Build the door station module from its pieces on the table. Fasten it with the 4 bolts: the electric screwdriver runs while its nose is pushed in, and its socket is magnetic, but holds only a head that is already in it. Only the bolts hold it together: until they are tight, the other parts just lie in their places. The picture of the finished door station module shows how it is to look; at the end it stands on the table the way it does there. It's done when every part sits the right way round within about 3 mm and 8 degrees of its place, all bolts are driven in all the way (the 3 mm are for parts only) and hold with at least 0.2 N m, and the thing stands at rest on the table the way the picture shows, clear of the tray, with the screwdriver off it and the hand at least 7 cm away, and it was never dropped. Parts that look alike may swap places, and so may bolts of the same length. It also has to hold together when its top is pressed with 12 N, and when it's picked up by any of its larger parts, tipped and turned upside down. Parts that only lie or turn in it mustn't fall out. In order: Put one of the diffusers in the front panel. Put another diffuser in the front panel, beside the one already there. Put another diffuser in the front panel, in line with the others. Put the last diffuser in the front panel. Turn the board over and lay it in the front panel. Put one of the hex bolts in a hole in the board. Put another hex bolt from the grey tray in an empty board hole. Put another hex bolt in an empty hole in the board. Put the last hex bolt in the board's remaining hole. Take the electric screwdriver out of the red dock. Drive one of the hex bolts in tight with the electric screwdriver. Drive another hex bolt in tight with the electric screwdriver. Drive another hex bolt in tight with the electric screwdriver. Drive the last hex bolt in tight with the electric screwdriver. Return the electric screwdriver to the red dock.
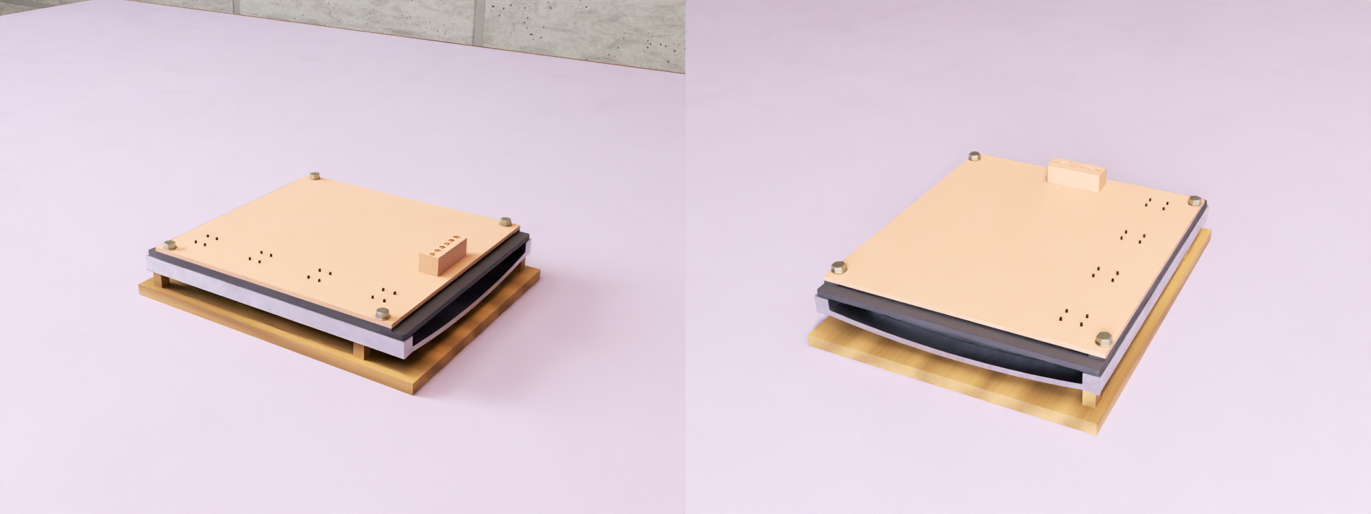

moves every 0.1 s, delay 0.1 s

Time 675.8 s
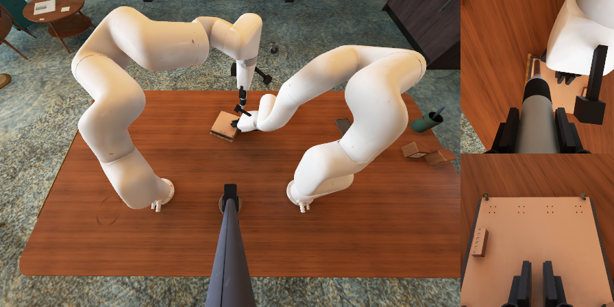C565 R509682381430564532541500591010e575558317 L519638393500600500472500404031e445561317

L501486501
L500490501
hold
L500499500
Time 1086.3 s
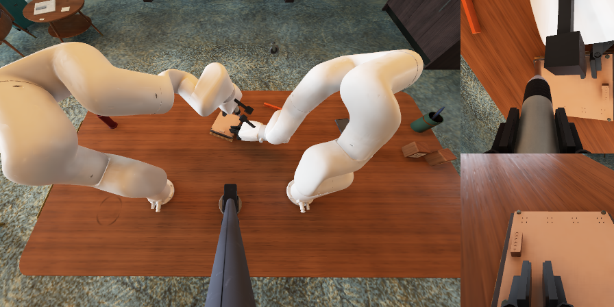C565 R506682373416539537540500592010e575560321 L508646379523591535446542427031e426553289

hold
hold
hold
hold
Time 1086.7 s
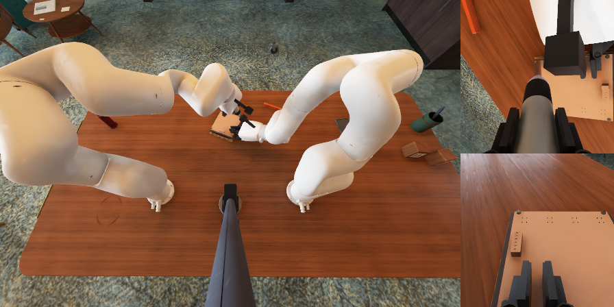C565 R506682373416539537540500592010e575560321 L508646379523591535446542427031e426553289

hold
hold
hold
hold
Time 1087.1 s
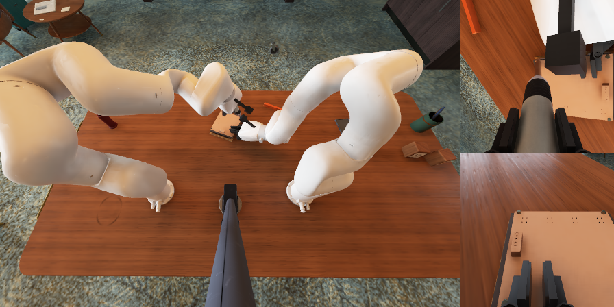C565 R506682373416539537540500592010e575560321 L508646379523591535446542427031e426553289

hold
hold
hold
hold
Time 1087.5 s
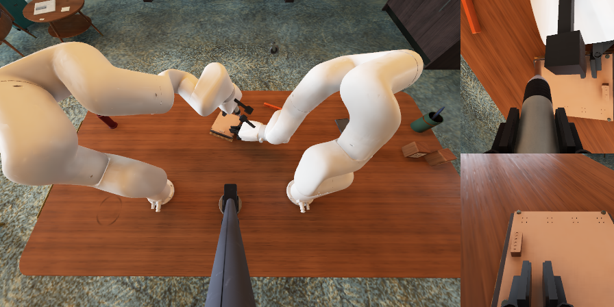C565 R506682373416539537540500592010e575560321 L508646379523591535446542427031e426553289

hold
hold
hold
hold
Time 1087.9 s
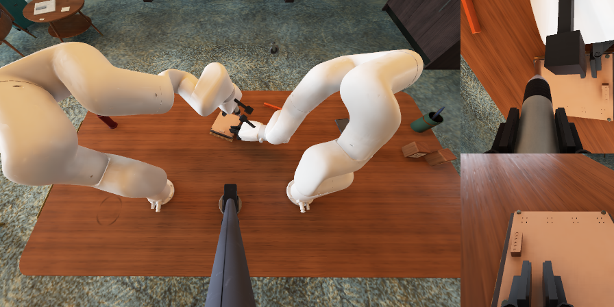C565 R506682373416539537540500592010e575560321 L508646379523591535446542427031e426553289

hold
hold
hold
hold
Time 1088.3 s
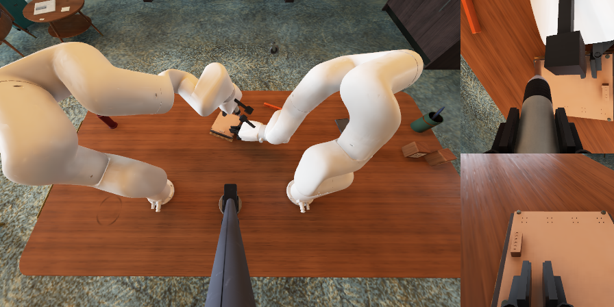C565 R506682373416539537540500592010e575560321 L508646379523591535446542427031e426553289

hold
hold
hold
hold
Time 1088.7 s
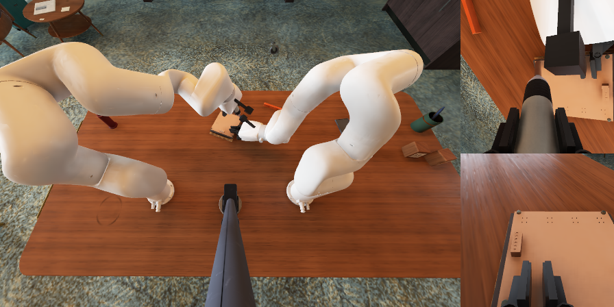C565 R506682373416539537540500592010e575560321 L508646379523591535446542427031e426553289

hold
hold
hold
hold
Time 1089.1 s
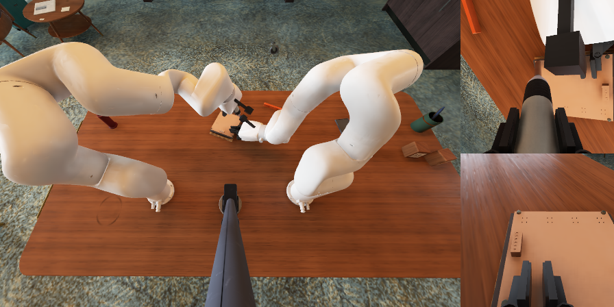C565 R506682373416539537540500592010e575560321 L508646379523591535446542427031e426553289

hold
hold
hold
hold
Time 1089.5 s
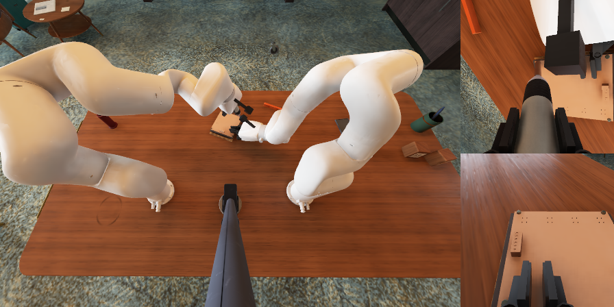C565 R506682373416539537540500592010e575560321 L508646379523591535446542427031e426553289

hold
hold
hold
hold
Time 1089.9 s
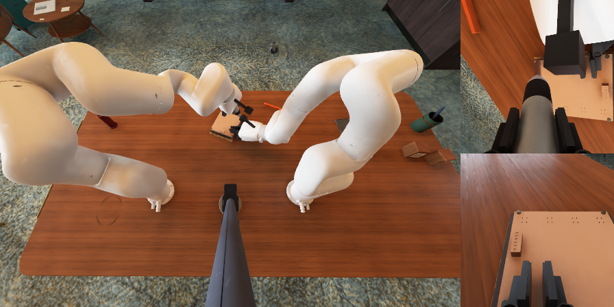C565 R506682373416539537540500592010e575560321 L508646379523591535446542427031e426553289

L499502501
hold
hold
hold
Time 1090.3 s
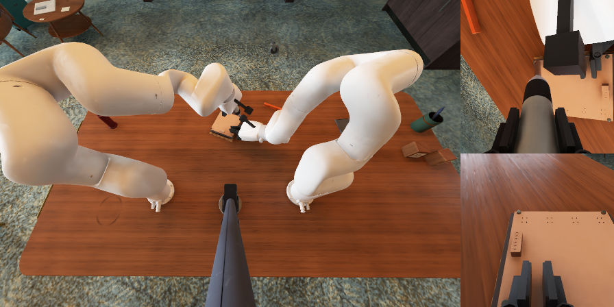C565 R506682373416539537540500592010e575560321 L508646379523591535446542427030e426553289

hold
hold
hold
hold
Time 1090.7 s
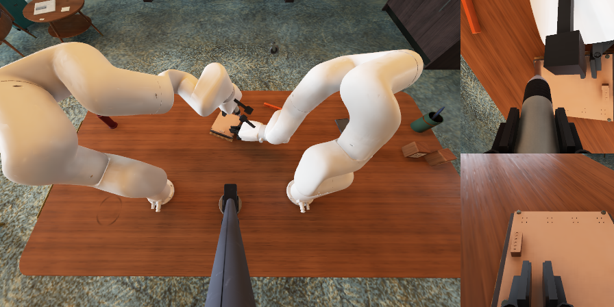C565 R506682373416539537540499592010e575560321 L508646379523591535446542427031e426553289

hold
hold
hold
hold
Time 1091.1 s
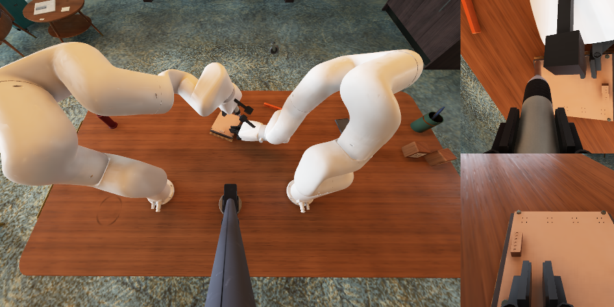C565 R506682373416539537540499592010e575560321 L508646379523591535446542427031e426553289

hold
hold
hold
hold
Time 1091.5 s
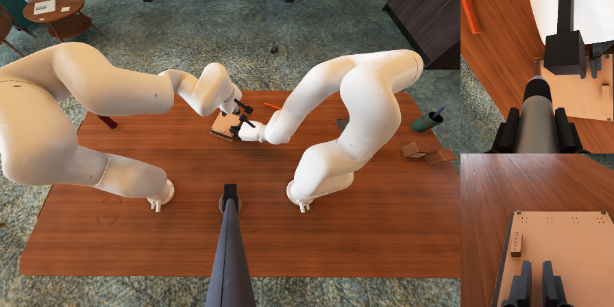C565 R506682373416539537540499592010e575560321 L508646379523591535446542427031e426553289

L499503501
L499502501
hold
hold
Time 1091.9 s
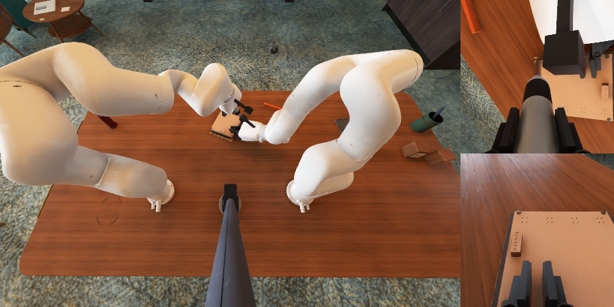C565 R506682373416539537540499592010e575560321 L508646379523591536446542427030e426553289

hold
hold
hold
hold
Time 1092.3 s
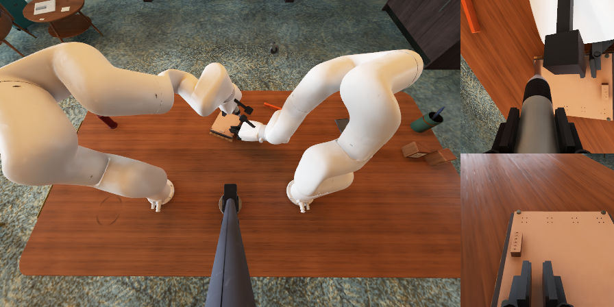C565 R506682373416539537540499592010e575560321 L508646379523591536446542427031e426553289

hold
hold
hold
hold
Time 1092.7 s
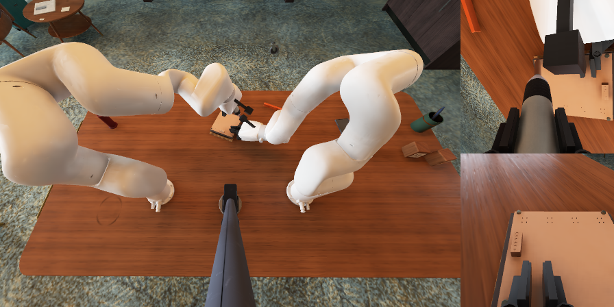C565 R506682373416539537540499592010e575560321 L508646379523591536446542427031e426553289

hold
hold
hold
hold
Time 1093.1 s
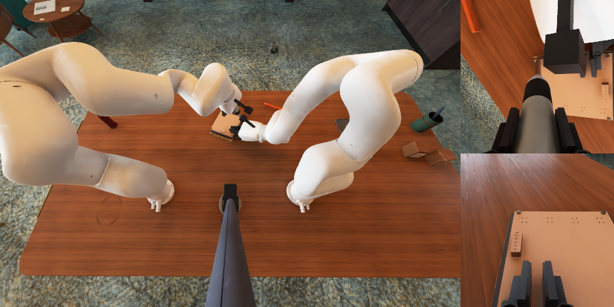C565 R506682373416539537540499592010e575560321 L508646379523591536446542427031e426553289

hold
hold
hold
hold
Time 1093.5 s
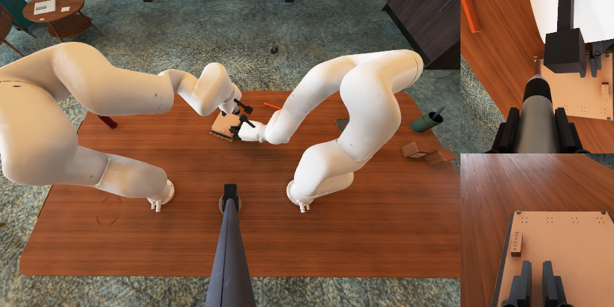C565 R506682373416539537540499592010e575560321 L508646379523591535446542427031e426553289

hold
hold
hold
hold
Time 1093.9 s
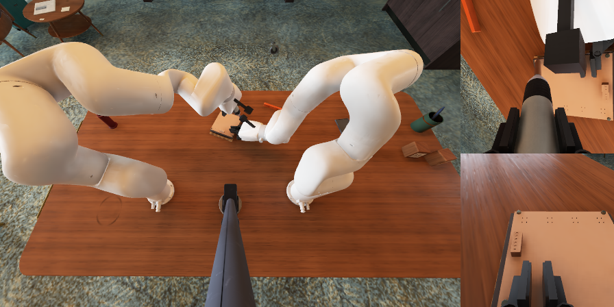C565 R506682373416539537540499592010e575560321 L508646379523591536446542427031e426553289

hold
hold
hold
hold
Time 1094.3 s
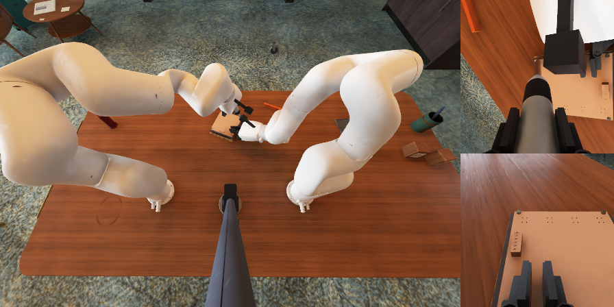C565 R506682373416539537540499592010e575560321 L508646379523591536446542427031e426553289

hold
hold
hold
hold
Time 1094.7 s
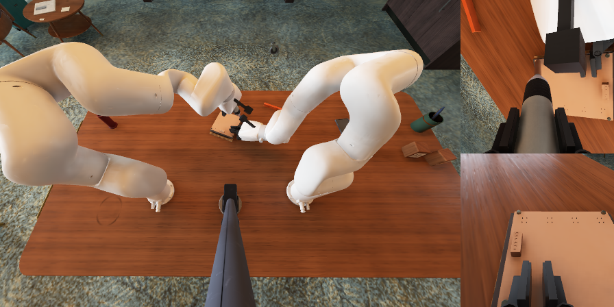C565 R506682373416539537540499592010e575560321 L508646379523591535446542427031e426553289

hold
hold
hold
hold
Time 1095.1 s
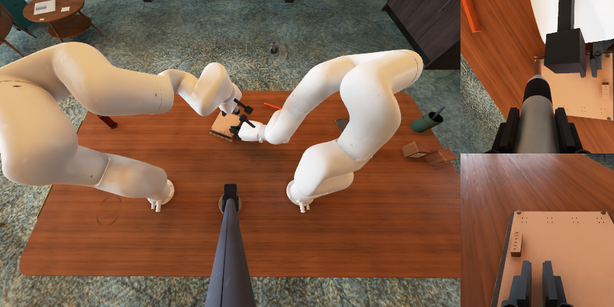C565 R506682373416539537540499592010e575560321 L508646379523591536446542427031e426553289

hold
hold
hold
hold
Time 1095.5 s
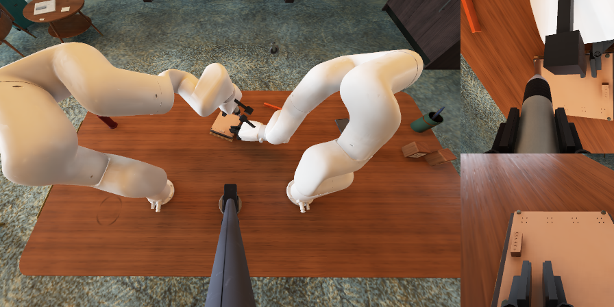C565 R506682373416539537540499592010e575560321 L508646379523591536446542427031e426553289

hold
hold
hold
hold
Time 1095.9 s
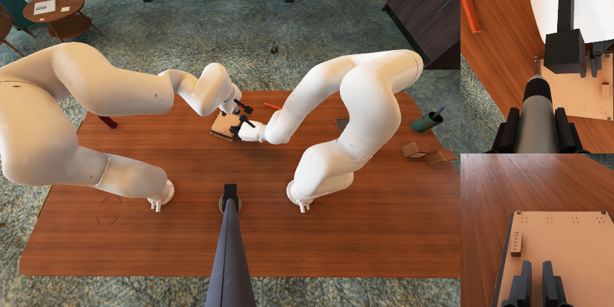C565 R506682373416539537540499592010e575560321 L508646379523591536446542427031e426553289

hold
hold
hold
hold
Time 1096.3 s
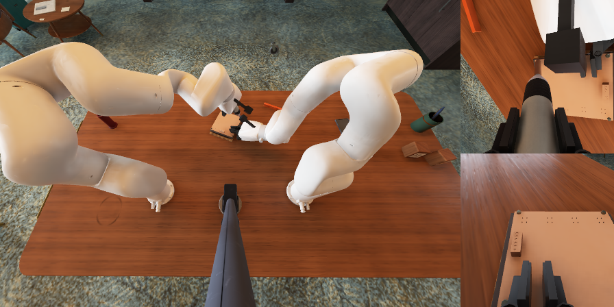C565 R506682373416539537540499592010e575560321 L508646379523591536446542427031e426553289

hold
hold
hold
hold
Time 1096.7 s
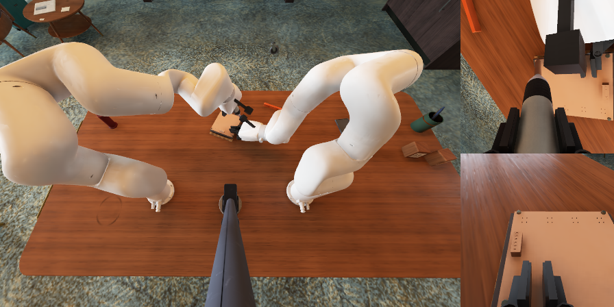C565 R506682373416539537540499592010e575560321 L508646379523590536446542427031e426553289

hold
hold
hold
hold
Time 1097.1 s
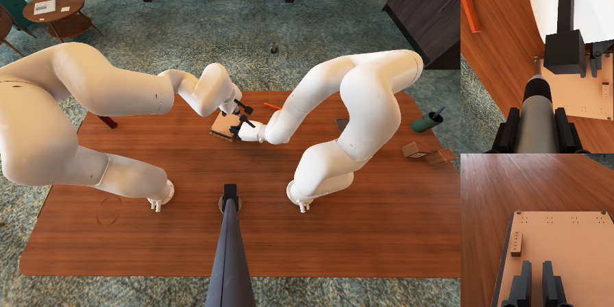C565 R506682373416539537540499592010e575560321 L508646379523591536446542427031e426553289

hold
hold
hold
hold
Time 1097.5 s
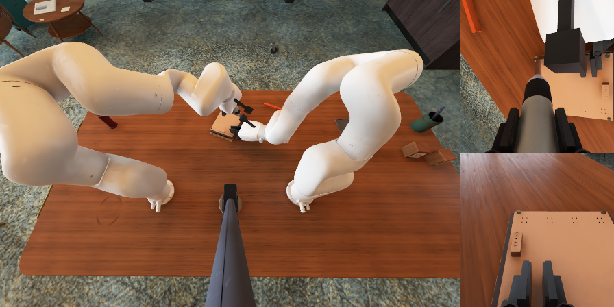C565 R506682373416539537540499592010e575560321 L508646379523591536446542427031e426553289

hold
hold
hold
hold
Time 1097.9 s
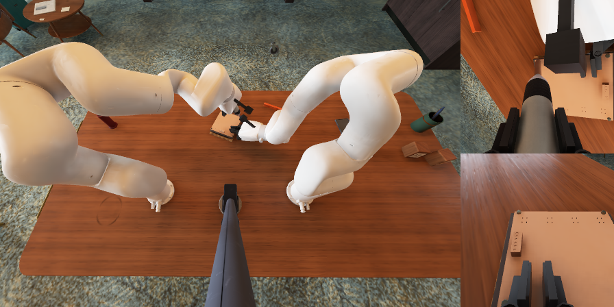C565 R506682373416539537540499592010e575560321 L508646379523591536446542427031e426553289

hold
L500500500
L500499500
L500499500
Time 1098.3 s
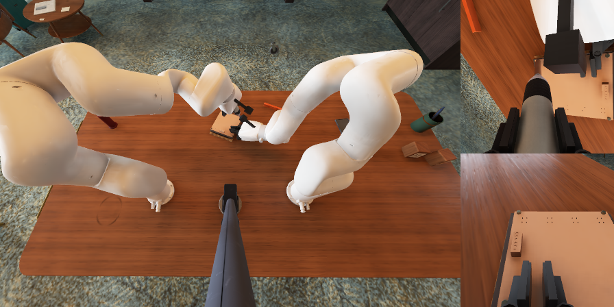C565 R506682373416539537540499592010e575560321 L508645379523591536446542427031e426553289

L500499500
L501498501500500501500
L504495508495500503500
L509493514490500506500
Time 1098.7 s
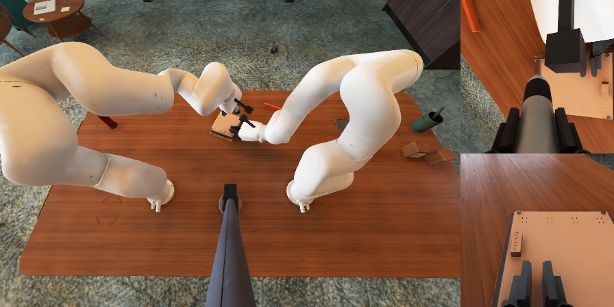C565 R506682373416539537540499592010e575560321 L508645379522591535445541427031e426553289

L511493518488500507500
R501506499 L512495518488500507500
L512496519488500507500
L511498519488500507500
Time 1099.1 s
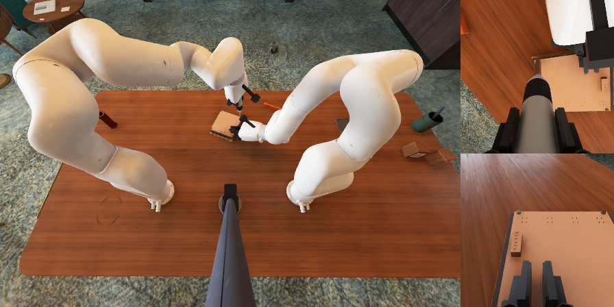C565 R506682373416539537540499592010e575560321 L513642387511598518442521421031e430554304

L511500519488500507500
L511501518489500506500
L507502511493500504500
L502502503
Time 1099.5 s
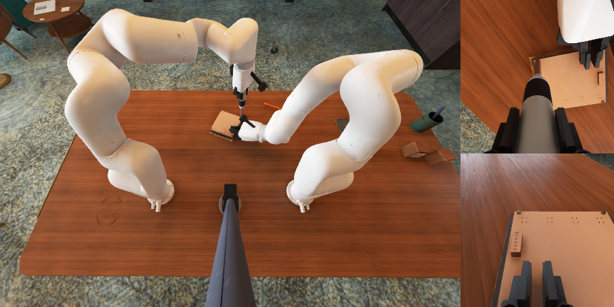C565 R506682373416539537540499592010e575560321 L518641394501600501441502419031e437561323

hold
hold
hold
hold
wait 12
